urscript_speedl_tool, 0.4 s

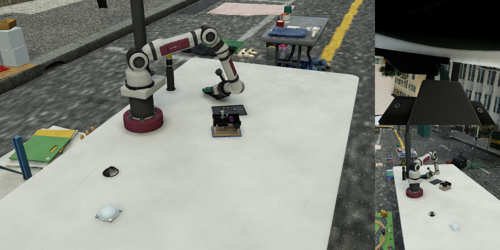R 65 753 1769, -53 35 77, -81 5 -58, 11. Camera 1535, -2 47 88, 100 4 0

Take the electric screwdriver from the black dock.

speedl(in_tool([-0.004, -0.001, -0.009, 0.00, 0.00, 0.00]), a=5)
rq_move(181)
